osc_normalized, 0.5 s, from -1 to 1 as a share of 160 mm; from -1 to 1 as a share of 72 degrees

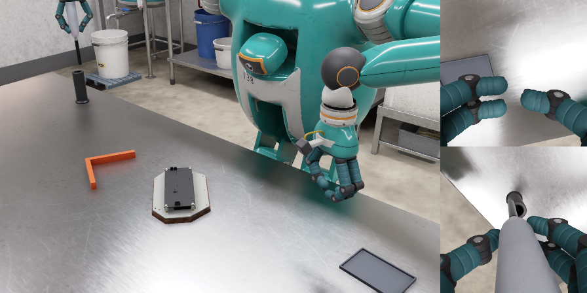R 238 -693 264, 5 -3 -100, 82 -57 6, 18, tips 0 -17 143, 12 20 145, -12 16 145. L 382 327 142, 0 0 -100, -34 -94 0, 11, tips 0 15 129, 12 -13 131, -12 -13 131. Base. Camera 1029 642 608, -66 -59 -47, -66 75 -1

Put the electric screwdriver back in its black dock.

[-0.030, -0.166, -0.016, 0.000, 0.000, 0.000, 0.94, 0.000, 0.000, 0.000, 0.000, 0.000, 0.000, 0.000, 0.000, 0.000, 0.000, 0.000, 0.000, 0.000, 0.000, 0.000, 0.83, 0.000, 0.000, 0.000, 0.000, 0.000, 0.000, 0.000, 0.000, 0.000, 0.000, 0.000, 0.000]
